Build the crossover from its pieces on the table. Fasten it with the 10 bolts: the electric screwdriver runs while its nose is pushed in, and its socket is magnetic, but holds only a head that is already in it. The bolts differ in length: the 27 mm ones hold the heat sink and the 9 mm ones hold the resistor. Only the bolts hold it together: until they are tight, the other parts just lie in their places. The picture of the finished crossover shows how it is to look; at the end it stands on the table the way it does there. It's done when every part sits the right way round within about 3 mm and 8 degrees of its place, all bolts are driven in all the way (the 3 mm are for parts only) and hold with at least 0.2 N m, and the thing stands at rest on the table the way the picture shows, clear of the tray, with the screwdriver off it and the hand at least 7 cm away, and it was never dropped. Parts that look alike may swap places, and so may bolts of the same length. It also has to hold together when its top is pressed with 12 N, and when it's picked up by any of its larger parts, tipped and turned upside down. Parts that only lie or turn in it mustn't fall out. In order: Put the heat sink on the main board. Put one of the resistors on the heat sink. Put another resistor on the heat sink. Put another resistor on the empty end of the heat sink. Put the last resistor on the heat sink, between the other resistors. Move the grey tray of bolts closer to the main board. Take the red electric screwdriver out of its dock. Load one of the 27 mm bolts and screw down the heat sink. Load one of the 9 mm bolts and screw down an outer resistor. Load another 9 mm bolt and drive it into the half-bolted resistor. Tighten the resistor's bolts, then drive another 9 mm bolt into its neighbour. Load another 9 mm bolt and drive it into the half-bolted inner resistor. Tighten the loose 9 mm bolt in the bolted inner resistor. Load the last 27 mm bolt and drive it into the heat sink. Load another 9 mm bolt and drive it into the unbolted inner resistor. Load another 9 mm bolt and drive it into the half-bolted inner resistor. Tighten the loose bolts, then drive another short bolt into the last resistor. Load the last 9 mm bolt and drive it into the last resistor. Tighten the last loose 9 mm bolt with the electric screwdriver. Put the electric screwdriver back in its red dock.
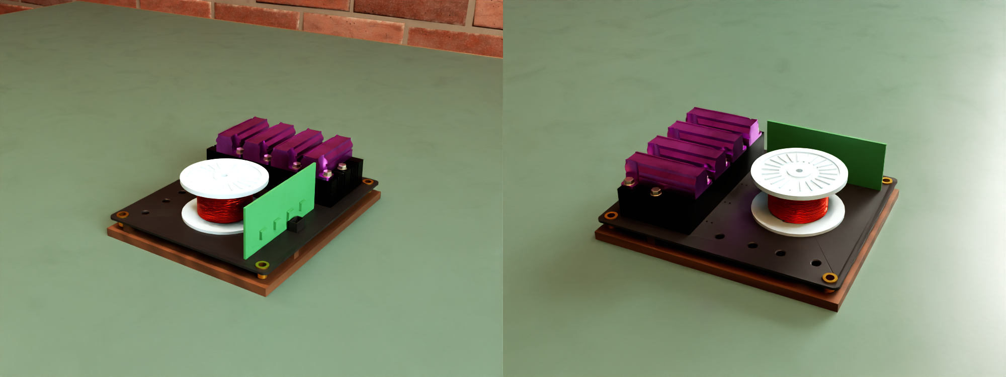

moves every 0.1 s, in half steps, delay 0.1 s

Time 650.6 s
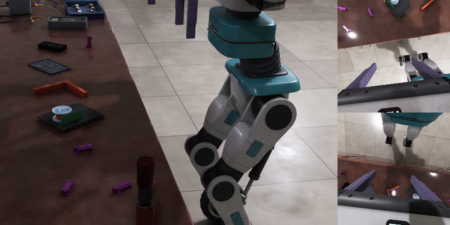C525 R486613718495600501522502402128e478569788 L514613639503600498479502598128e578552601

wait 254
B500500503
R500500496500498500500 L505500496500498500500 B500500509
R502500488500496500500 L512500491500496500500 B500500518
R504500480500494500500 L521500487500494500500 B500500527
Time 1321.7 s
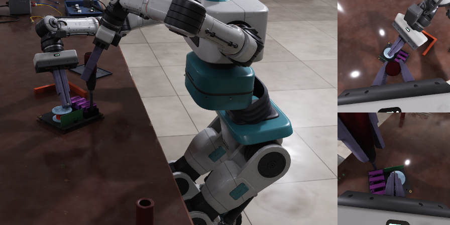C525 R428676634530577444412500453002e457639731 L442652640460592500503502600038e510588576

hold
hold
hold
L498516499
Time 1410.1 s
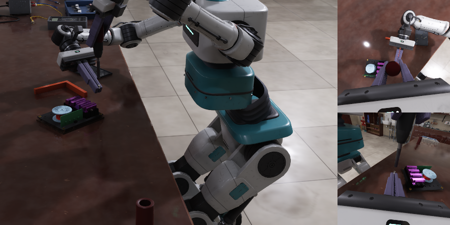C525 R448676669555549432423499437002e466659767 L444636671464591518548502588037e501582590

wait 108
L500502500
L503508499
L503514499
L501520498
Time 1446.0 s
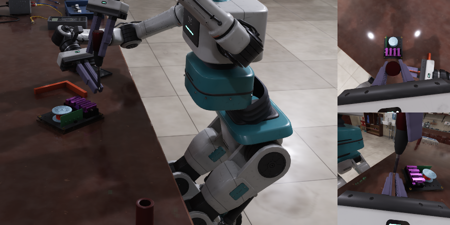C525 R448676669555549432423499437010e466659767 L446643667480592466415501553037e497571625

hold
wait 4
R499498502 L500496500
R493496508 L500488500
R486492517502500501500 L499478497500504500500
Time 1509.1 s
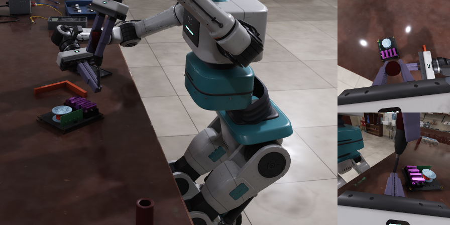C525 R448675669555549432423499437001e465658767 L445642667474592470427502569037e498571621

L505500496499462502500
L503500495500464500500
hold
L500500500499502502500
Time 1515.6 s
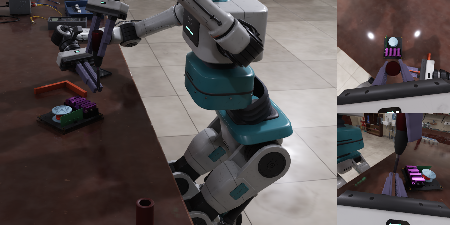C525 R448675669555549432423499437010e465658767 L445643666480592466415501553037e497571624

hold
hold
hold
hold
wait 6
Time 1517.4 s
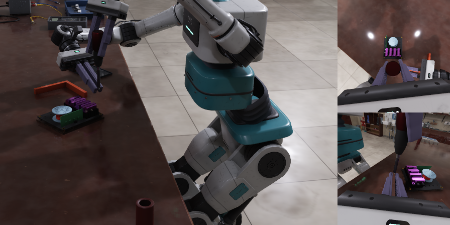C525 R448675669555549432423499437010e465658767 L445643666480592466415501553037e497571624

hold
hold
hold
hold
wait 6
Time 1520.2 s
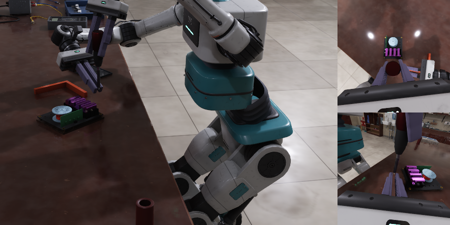C525 R448675669555549432423499437010e465658767 L445643666480592466415501553037e497571624

hold
hold
hold
hold
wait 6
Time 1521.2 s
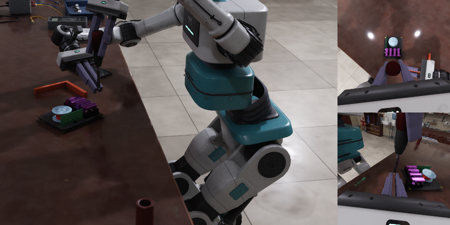C525 R448675669555549432423499437010e465658767 L445643666480592466415501553037e497571624

hold
hold
hold
hold
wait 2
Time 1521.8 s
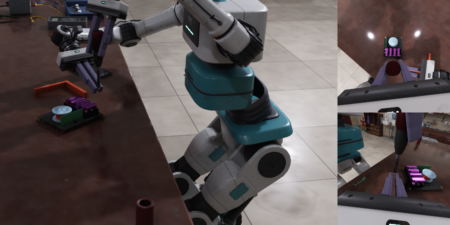C525 R448675669555549432423499437010e465658767 L445643666480592466415501553037e497571624

hold
hold
hold
hold
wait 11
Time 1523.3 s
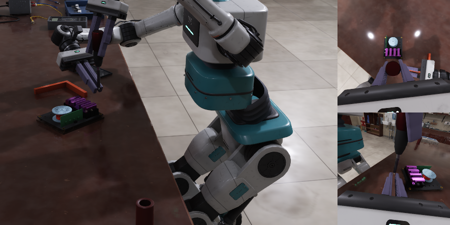C525 R448675669555549432423499437010e465658767 L445643666480592466415501553037e497571624

hold
hold
hold
hold
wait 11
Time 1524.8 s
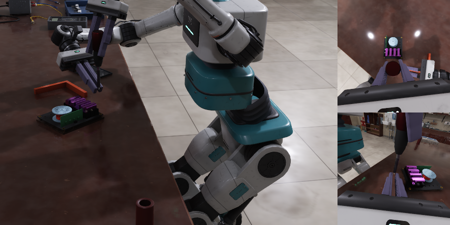C525 R448675669555549432423499437010e465658767 L445643666480592466415501553037e497571624

hold
hold
hold
hold
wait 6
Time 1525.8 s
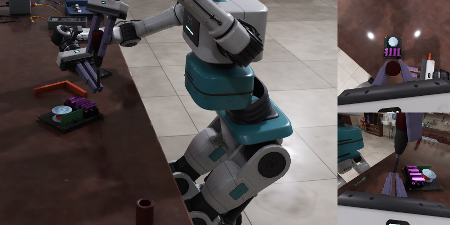C525 R448675669555549432423499437010e465658767 L445643666480592466415501553037e497571624

hold
hold
hold
hold
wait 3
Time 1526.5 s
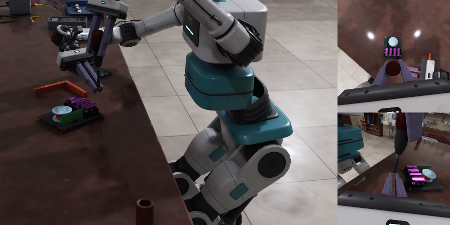C525 R448675669555549432423499437010e465658767 L445643666480592466415501553037e497571624

hold
hold
hold
hold
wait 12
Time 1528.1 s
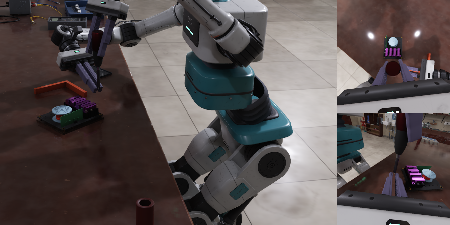C525 R448675669555549432423499437010e465658767 L445643666480592466415501553037e497571624

hold
hold
hold
hold
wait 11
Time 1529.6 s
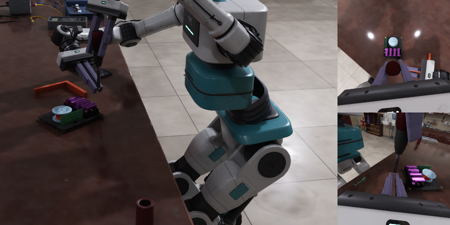C525 R448675669555549432423499437010e465658767 L445643666480592466415501553037e497571624

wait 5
R499498502 L500496500
R494496506 L500488500
R487492516502500501500 L499476497500504500500
R480486532507502499500 L495466488502518496500
R476482553517506498500 L487462474503536495500
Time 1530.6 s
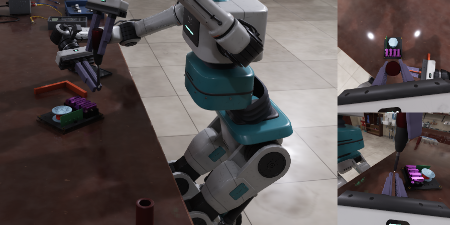C525 R446674671555550433423500437010e464656768 L445640666479592466417502556037e498570622

R471482573530512499500 L478472458505552496500
R471484589542518498500 L473484446505564496500e520510401
R476486597549522497500 L469496440504568497500
R481490601553526499500 L468506441502570501500
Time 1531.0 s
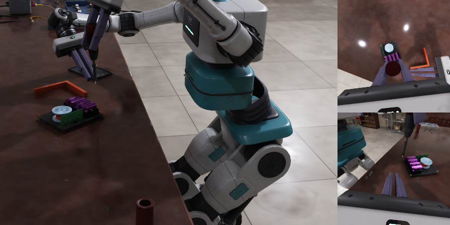C525 R439671688548565442416516448010e464646778 L440634655470593480448501585037e502573601

R482492604554530502500 L469518444498570504500
R482496607553532504500 L473530449497564505500
R483500609552536506500 L483540465499546506500e519540437
R485506610551538507500 L492542482499528506500
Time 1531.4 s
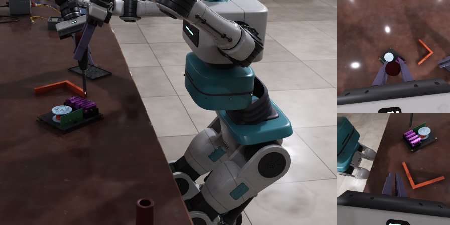C525 R435670711535586462406529480010e468635789 L434640642461592497495501600037e506583582

R487508611549542511500 L499532493
R487512611548544517500 L499520497498502499500
R487520607546546521500 L500508500
R487530593541542520500
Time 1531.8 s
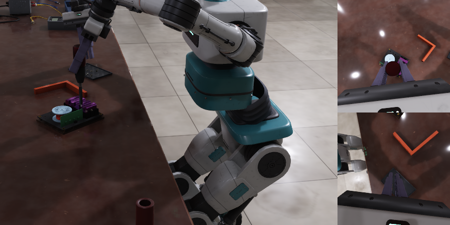C525 R431673733519597485404521517010e473631797 L433647641459591500503502600037e507586580

R492542564530532516500
R496548532518520510500 L500498500500502500500
R498538512509508505500
R499522502
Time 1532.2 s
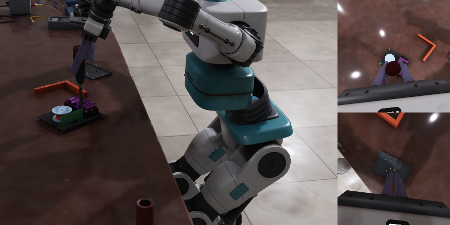C525 R428683748505600505410502544010e478631802 L433647641460592500504502600037e506586580

R500510500
hold
hold
hold
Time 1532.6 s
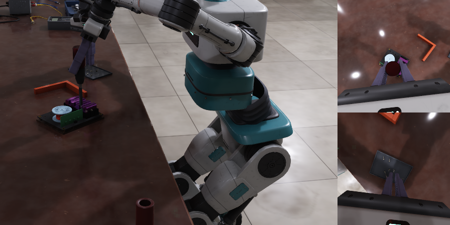C525 R428685748504600506410501544010e479632802 L433647641460592500504502600037e506586580

hold
hold
hold
hold
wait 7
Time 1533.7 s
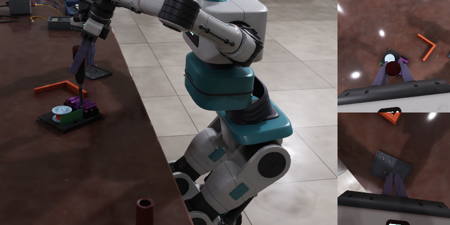C525 R428685748504600505410501544010e479632802 L433647641460592500504502600037e506586580

hold
hold
hold
hold
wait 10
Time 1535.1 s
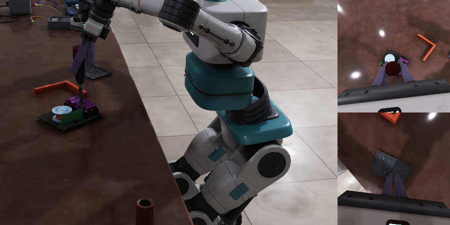C525 R428685748504600505410501544010e479632802 L433647641460592500504502600037e506586580

hold
hold
hold
hold
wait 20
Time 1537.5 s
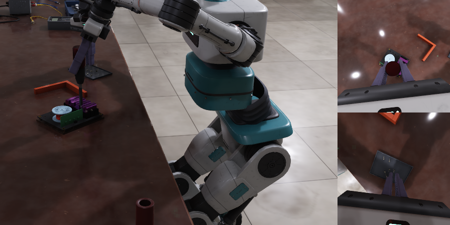C525 R428685748504600505410501544010e479632802 L433647641460592500504502600037e506586580

hold
hold
hold
hold
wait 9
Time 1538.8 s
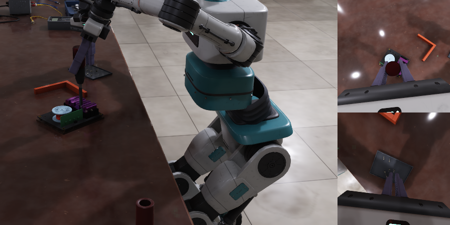C525 R428685748504600505410501544010e479632802 L433647641460592500504502600037e506586580

hold
hold
hold
hold
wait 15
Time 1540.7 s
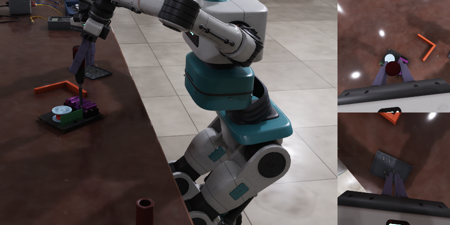C525 R428685748504600505410501544010e479632802 L433647641460592500504502600037e506586580

hold
hold
hold
hold
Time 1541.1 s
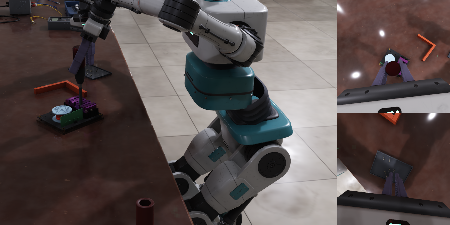C525 R428685748504600505410501544010e479632802 L433647641460592500504502600037e506586580

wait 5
R500502500
R500504500 L500502500
R500508500 L500504500
R502512501 L500504500
R502516501 L498502499
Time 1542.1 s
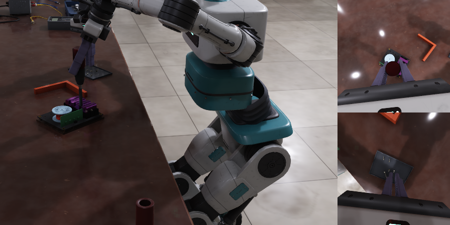C525 R428687748504600505410501544010e479632803 L433648641460592500504502600037e506586580

R500520500 L498502499
R500518500
R498512499 L501500498
R500508500 L503500499
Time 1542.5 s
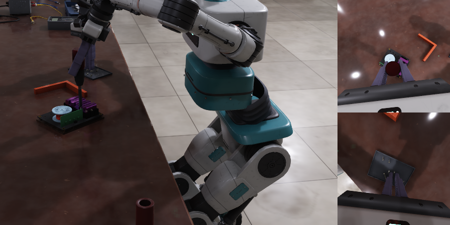C525 R428690748504600505410501544010e479633803 L433648641460592500504502600037e506586580

R500506500500500500490e501494503 L504500502
hold
L498498504
L497498501
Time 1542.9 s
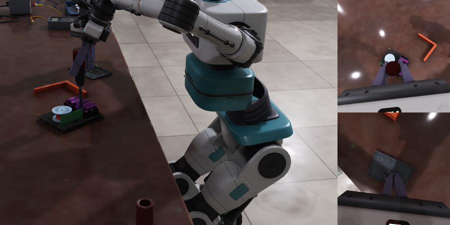C525 R428691748504600505410501544009e479632803 L433649641460591500504502600037e506587580

L499498497
L502498496
L504498500
L501498503
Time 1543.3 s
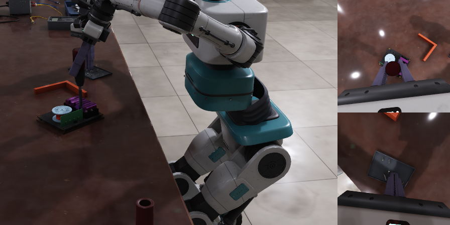C525 R428691748504600505410501544002e479632803 L433649640460591500504502600037e506587580

L499498506
L496500503
L496500500
L498498495
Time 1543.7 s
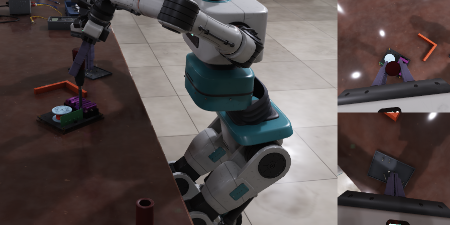C525 R428691748504600505410501544002e479632803 L433649641460592499504502600037e506587580

L505498496502500501500
L507500499
L504500505
L500502504
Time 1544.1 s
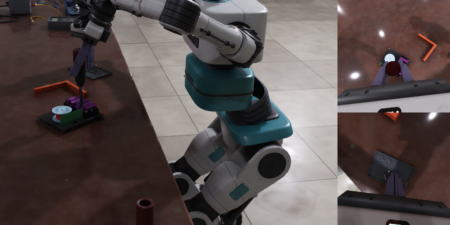C525 R428691748504600505410501544002e479632803 L433649640459591501504501600037e507587579

L497504501
hold
hold
hold
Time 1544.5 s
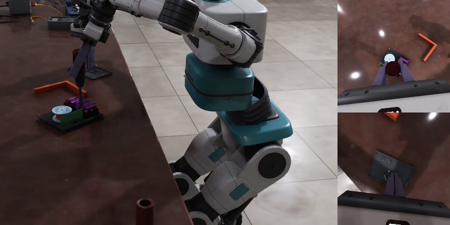C525 R428691748504600505410501544002e479632803 L433649641459591500504501600037e506588580

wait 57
R501496503 L500502500
R501486503 L500504500e499494502
R499466493496498498500 L500510500
R499450481491492495500 L500516500
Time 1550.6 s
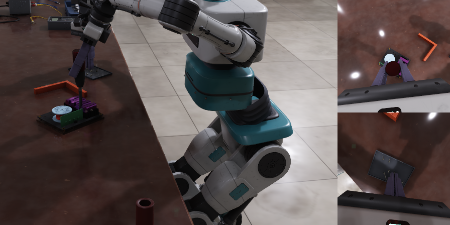C525 R428687747505600504410502543002e479631803 L433650641459591500504502600037e506587580

R494450453486484492500 L500518500
R490454424478478490500
R486464405474476490500
R485470398471474491500 L498514499
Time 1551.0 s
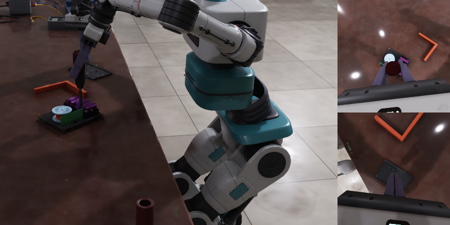C525 R427677735511599493406513530002e474630798 L433651641459591500504502600037e506587580

R486478397470474493500
R488482397471476495500
R487486395470478497500
R486488392470478497500 L500514500
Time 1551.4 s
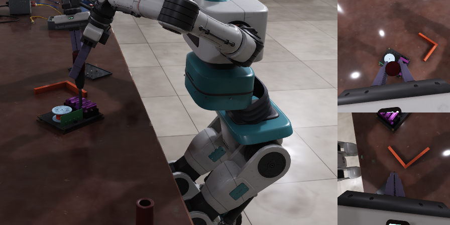C525 R425672712520595474403522508002e465631786 L433651641460592500504502600037e506587580

R486490392469478499500
R488492393469478499500 L501514498
R490492394468480501500
R490492394467482502500 L500514500
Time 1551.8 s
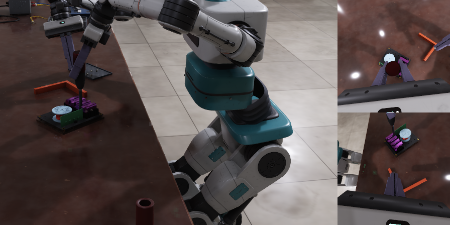C525 R423669688528586457404523485002e459634772 L433651641459591500504502600037e506587580

R487494395469482503500
R487496395469482503500
R490500394468484505500 L500510500
R492502395468486505500 L500506500
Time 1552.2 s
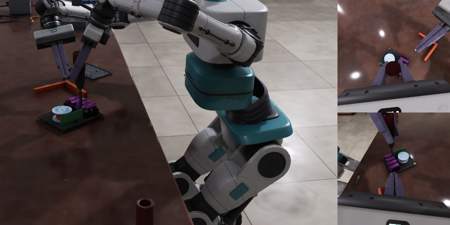C525 R421667665534574442407516466002e456638756 L433651641459591500504502600037e506587580

R495508397468486505500 L500502500
R498514401469488506500 L500500500
R504524418477492505500 L500500500
R509534441486496504500
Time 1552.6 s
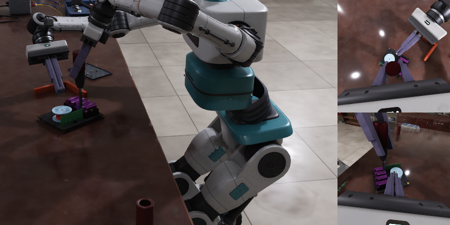C525 R421669643539560430411503454002e456640738 L433650641460591500504502600037e506587580

R509530464492498502500
R506520481
R502514492
R502512496
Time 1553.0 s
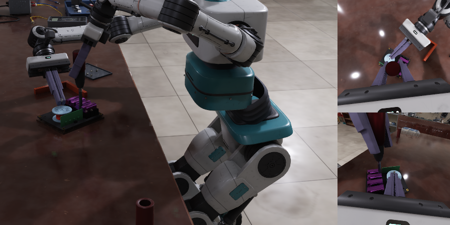C525 R423674636539556427412500452002e458643731 L433650641460591500504502600037e506587580

R500510500
R499508502
R499508502
hold
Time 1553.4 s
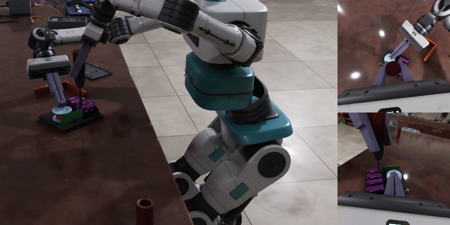C525 R423675636539556427412499452002e458644731 L433650641459591500504502600037e506587580

hold
hold
hold
hold
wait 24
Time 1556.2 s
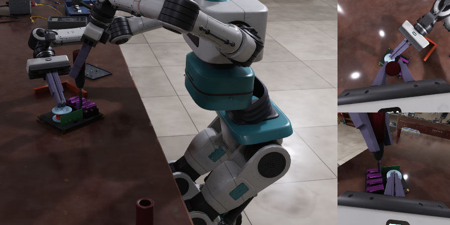C525 R423675636539556427412499452002e458644731 L433650641459591500504502600037e506587580

hold
hold
hold
hold
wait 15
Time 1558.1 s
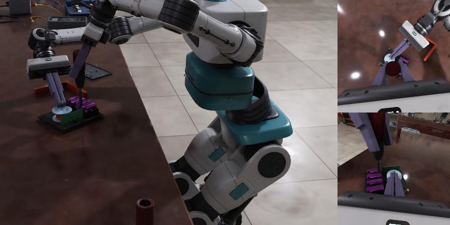C525 R423675636539556427412499452002e458644731 L433650641459591500504502600037e506587580

hold
hold
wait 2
L500500500
L500494500
